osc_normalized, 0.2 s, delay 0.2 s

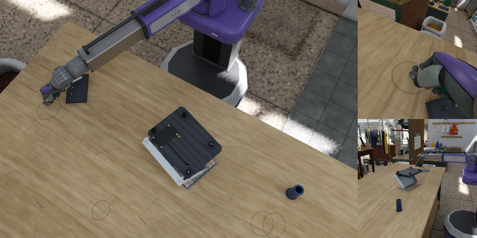R 805 -353 28, 37 13 -92, -2 -99 -15, 0, tips 36 65 102, 18 32 74, 6 29 74, -8 26 68, -19 27 69. Base. Camera 1023 477 1300, -33 -22 -92, -53 85 -2

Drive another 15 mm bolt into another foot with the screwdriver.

[-0.035, 0.114, 0.087, 0.047, -0.025, 0.073, 1.00, 0.000, 0.000, 0.000, 0.000, 0.000, 0.000, 0.000, 0.000, 0.000, 0.000, 0.000, 0.000, 0.000, 0.000, 0.000, 0.000, 0.000, 0.000]
